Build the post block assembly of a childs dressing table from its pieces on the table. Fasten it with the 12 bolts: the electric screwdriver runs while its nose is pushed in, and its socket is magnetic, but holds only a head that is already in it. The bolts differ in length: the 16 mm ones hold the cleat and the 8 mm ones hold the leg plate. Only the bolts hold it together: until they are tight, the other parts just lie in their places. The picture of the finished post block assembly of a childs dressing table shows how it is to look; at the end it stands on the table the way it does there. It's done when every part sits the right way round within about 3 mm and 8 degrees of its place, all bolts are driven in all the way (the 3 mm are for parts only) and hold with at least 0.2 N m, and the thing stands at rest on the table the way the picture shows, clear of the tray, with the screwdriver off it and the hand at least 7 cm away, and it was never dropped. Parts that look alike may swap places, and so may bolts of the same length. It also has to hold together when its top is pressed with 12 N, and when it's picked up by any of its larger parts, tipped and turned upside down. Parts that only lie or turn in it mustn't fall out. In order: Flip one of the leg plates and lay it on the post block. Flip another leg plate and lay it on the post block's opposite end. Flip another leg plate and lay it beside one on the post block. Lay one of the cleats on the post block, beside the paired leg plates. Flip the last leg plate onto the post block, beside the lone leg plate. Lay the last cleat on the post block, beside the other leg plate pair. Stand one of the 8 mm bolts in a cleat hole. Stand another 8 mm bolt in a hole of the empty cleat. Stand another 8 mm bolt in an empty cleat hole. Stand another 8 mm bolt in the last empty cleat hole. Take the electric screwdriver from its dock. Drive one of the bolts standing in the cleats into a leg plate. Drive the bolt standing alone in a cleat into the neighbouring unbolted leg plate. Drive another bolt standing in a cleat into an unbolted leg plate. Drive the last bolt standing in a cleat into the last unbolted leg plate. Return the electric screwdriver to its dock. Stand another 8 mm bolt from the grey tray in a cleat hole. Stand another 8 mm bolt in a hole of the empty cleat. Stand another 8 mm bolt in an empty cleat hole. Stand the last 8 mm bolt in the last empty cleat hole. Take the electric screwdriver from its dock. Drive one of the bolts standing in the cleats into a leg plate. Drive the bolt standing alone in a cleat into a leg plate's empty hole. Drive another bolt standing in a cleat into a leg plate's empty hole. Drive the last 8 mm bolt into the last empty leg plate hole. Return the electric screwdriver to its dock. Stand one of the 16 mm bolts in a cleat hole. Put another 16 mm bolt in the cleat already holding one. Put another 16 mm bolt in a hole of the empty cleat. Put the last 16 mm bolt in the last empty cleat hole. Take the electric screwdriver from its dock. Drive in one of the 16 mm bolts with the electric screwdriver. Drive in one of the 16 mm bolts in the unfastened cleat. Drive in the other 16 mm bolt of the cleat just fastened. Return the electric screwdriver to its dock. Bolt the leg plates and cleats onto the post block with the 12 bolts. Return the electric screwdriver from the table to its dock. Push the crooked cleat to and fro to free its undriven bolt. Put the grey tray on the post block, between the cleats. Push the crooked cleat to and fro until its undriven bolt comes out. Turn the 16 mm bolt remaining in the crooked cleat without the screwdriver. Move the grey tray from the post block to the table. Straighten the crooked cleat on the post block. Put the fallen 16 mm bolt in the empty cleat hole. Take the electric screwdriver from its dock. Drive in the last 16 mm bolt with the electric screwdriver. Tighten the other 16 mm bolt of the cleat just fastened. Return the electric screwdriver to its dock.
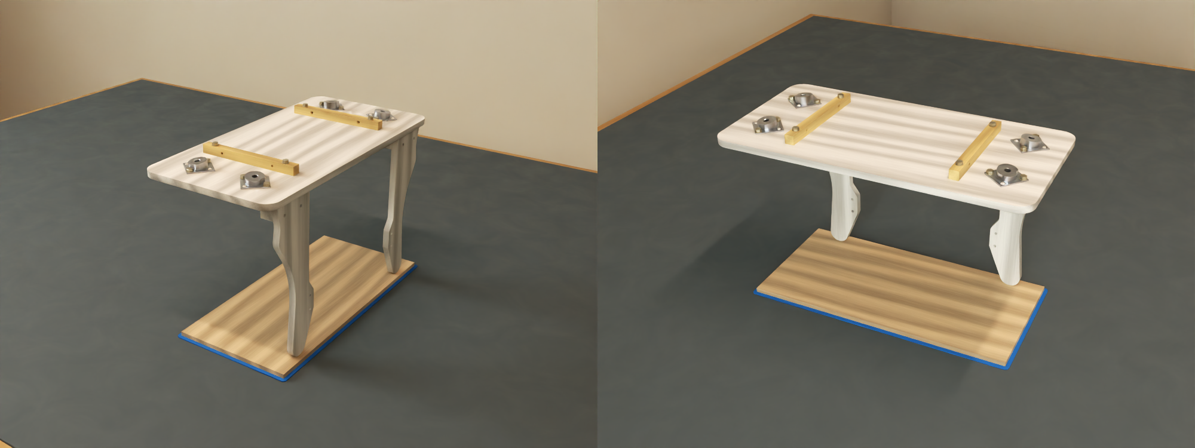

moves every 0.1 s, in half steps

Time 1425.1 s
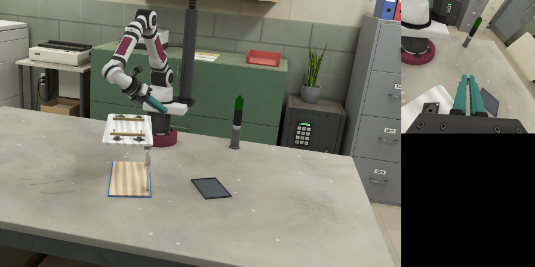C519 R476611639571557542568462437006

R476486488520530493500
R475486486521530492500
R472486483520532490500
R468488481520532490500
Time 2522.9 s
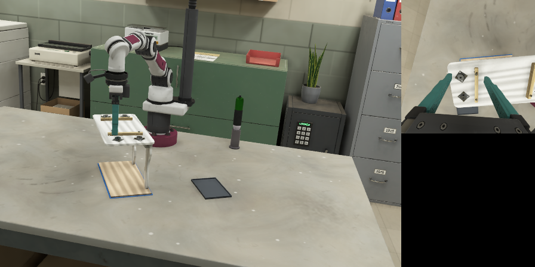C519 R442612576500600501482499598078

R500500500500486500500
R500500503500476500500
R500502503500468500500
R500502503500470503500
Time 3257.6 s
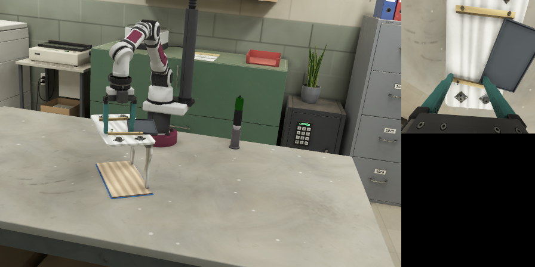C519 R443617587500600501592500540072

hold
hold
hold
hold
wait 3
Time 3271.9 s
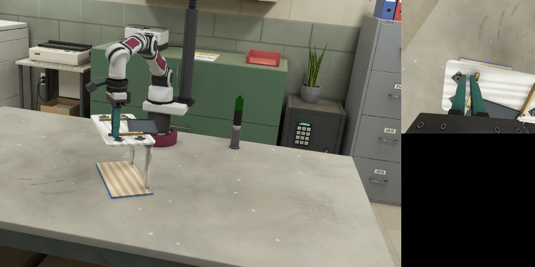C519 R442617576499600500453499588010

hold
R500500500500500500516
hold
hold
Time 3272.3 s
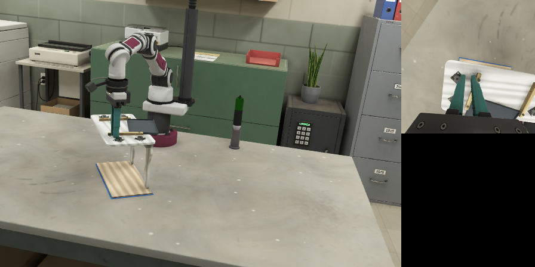C519 R442617577499600501453499588013

R500500500
R500500497500498500500
hold
hold
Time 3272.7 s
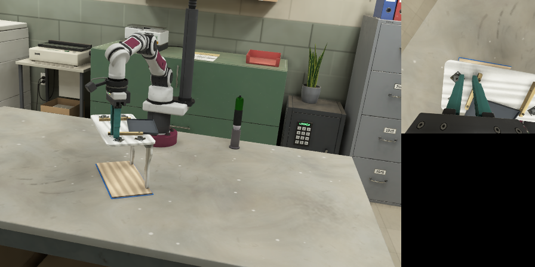C519 R442617577499600501454499589019

hold
hold
hold
hold
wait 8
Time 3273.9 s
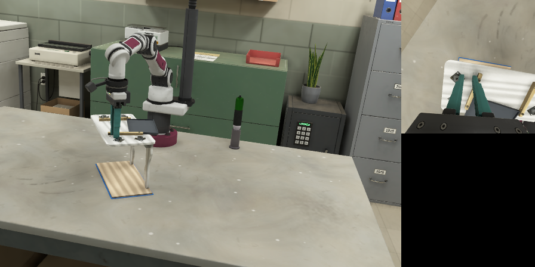C519 R442617577499600501453499588019

hold
hold
hold
hold
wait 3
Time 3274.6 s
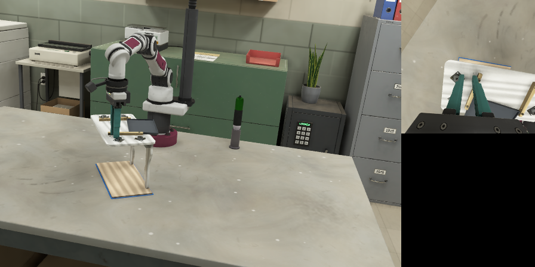C519 R442617577499600501453498588019

hold
hold
hold
hold
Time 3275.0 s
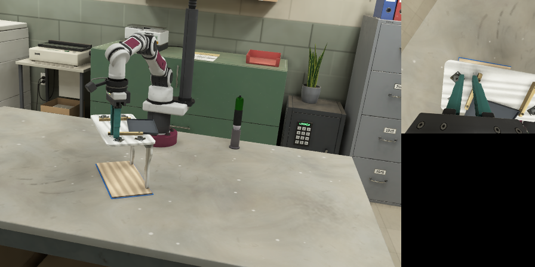C519 R442617577499600501453498588019

hold
hold
hold
hold
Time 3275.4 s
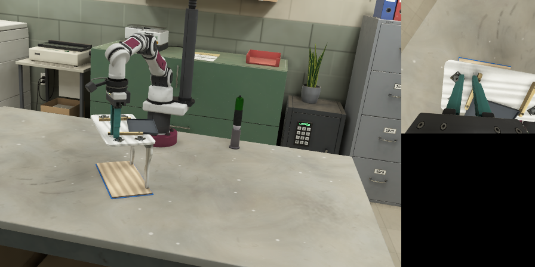C519 R442617577499600501453498588019

hold
hold
hold
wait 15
R500500500
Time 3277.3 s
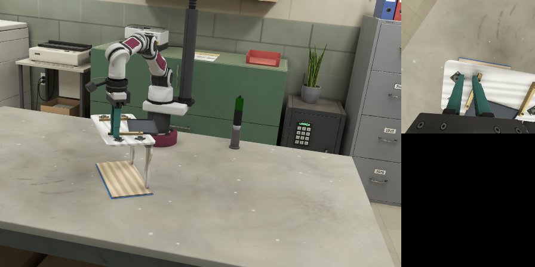C519 R442617577499600501453498588019

hold
R500500500
R500500500
hold
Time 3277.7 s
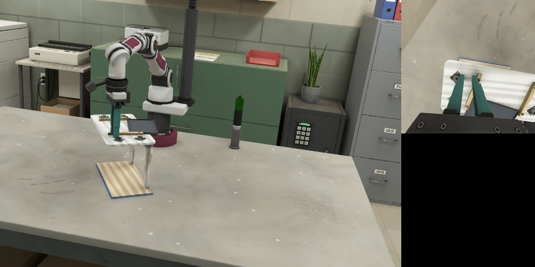C519 R442617577499600501453499588018

hold
hold
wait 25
R500500500500498500491
hold
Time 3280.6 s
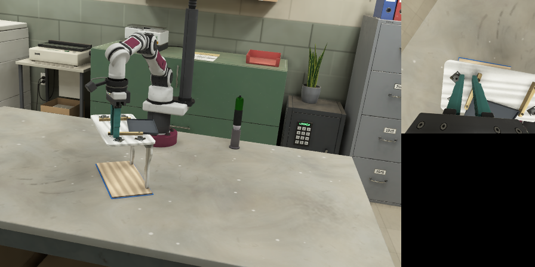C519 R442617577499600501453499588014

hold
hold
R500500500500500500500
R500494500
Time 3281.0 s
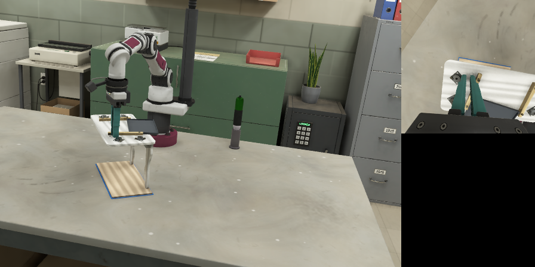C519 R442617577499600501453499588008

R500484500
R500480500
R500480500
R500486500500526500500
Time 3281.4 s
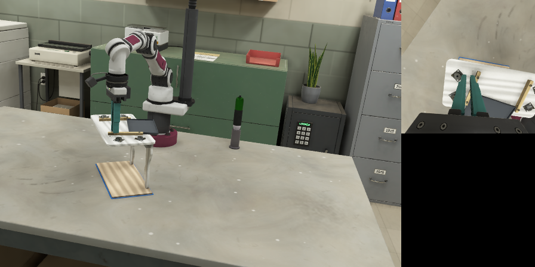C519 R442613577499600501453499588008

R498494501500562500500
R498500501500584500500
R500500500500590500500
R502500499500590500500
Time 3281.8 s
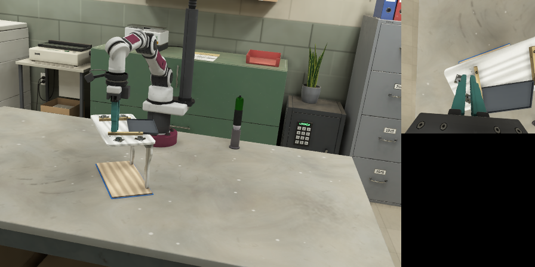C519 R441612577499600501512499599008

R500500500500590500500
R500500500500590500500
R500500500500590500500
R502502499500592500500
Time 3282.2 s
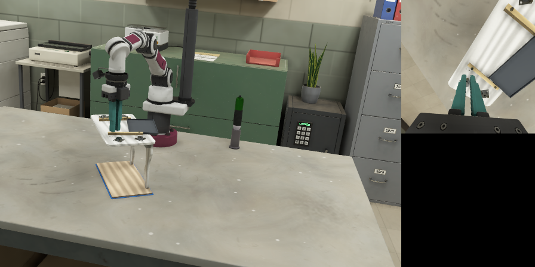C519 R441613577499600500570500571008

R500500500500590500500
R502500516502564499500
R507500540502528499500
R511498554500506500500
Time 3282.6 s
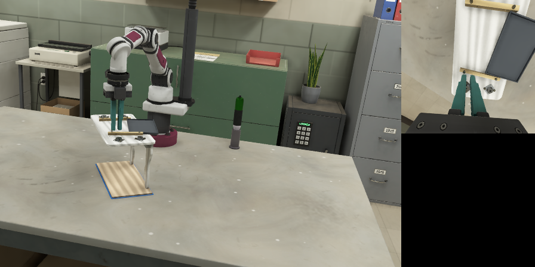C519 R442613581500600501591500541008

R511496559500500500540
R508496544500500500540
R504498519502500499540
R501498504502498499540
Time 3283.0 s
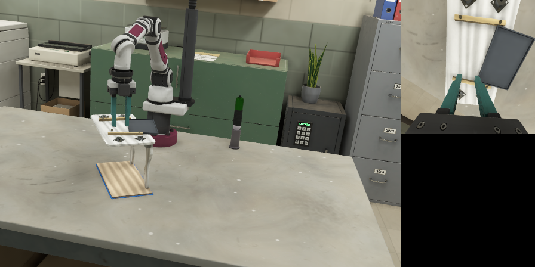C519 R444612589500600500592500540031

R500500500503498500540
R501500502501500502534
R500500500500500500500
R500500500
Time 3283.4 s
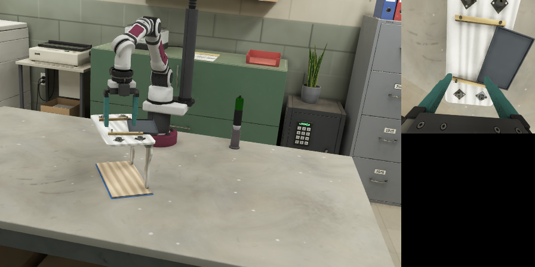C519 R443612589500600500591500541079

hold
R500508500
R500516500
R500520500
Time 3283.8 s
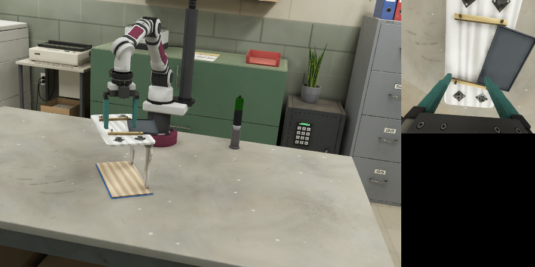C519 R444614590500600501591500541079

R500516500
R500512500
R500508500
R500506500
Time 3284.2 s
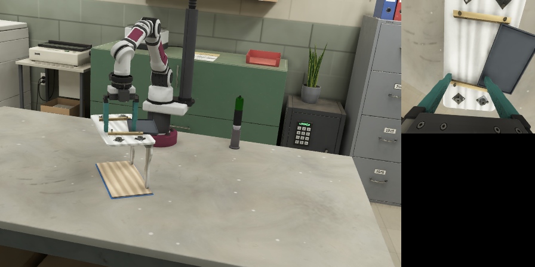C519 R444617590500600501591500541079

hold
R500500500
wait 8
R499500498
R493500498
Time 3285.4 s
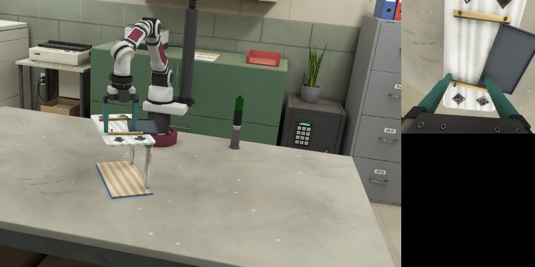C519 R443617589500600501591500541079

R492500496
R497502492
R501502492
R504500492
